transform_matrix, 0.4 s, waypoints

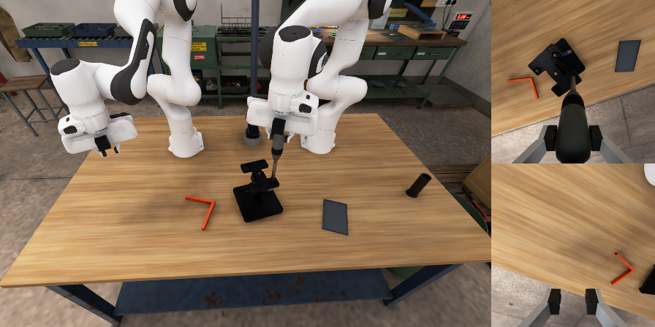R 399 -521 280, 0 -1 -100, -42 91 -1, 28. L 455 33 366, 0 0 -100, 38 93 0, 36. Camera 991 -105 770, -72 5 -69, 6 100 1
right matrix: -0.905 -0.425 0.002 0.399 -0.425 0.905 -0.010 -0.521 0.002 -0.010 -1.000 0.280; gripper: 0.028
left matrix: -0.927 0.375 0.005 0.455 0.375 0.927 -0.001 0.033 -0.005 0.001 -1.000 0.366; gripper: 0.036

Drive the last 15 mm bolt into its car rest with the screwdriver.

right matrix: -0.905 -0.424 0.004 0.399 -0.424 0.905 -0.010 -0.521 0.000 -0.010 -1.000 0.280
left matrix: -0.927 0.375 0.005 0.455 0.375 0.927 -0.004 0.033 -0.007 -0.002 -1.000 0.361; gripper: 0.000
